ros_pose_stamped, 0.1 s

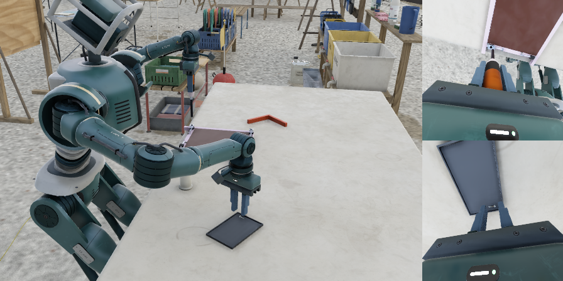R 500 -142 42, 1 0 -100, -86 51 0, 25. L 230 469 215, 0 0 -100, 1 -100 0, 30. Base. Camera 582 -1207 738, -14 90 -41, 99 16 1
right_pose: {position: {x: 0.4998, y: -0.1423, z: 0.0420}, orientation: {x: -0.495, y: 0.869, z: 0.000, w: 0.003}}
right_gripper: {position: 0.0254}
left_pose: {position: {x: 0.2300, y: 0.4692, z: 0.2149}, orientation: {x: -1.000, y: -0.003, z: 0.001, w: 0.001}}
left_gripper: {position: 0.0301}
base: {forward: 0.0000, left: 0.0000, turn_left: 0.000}

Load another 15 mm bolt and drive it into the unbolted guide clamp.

right_pose: {position: {x: 0.4998, y: -0.1424, z: 0.0421}, orientation: {x: -0.495, y: 0.869, z: 0.000, w: 0.003}}
left_pose: {position: {x: 0.2313, y: 0.4690, z: 0.2099}, orientation: {x: -1.000, y: -0.003, z: 0.001, w: 0.001}}
left_gripper: {position: 0.0000}
